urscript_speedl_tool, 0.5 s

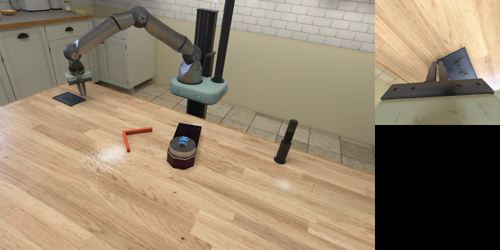R -504 562 1143, 0 98 18, -85 10 -53, 6. Base. Camera 617, 4 53 85, 100 -8 0

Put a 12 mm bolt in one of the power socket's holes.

speedl(in_tool([0.195, -0.083, -0.049, -0.10, -0.44, -0.34]), a=5)
rq_move(254)
set_base([0.000, 0.000, 0.000])
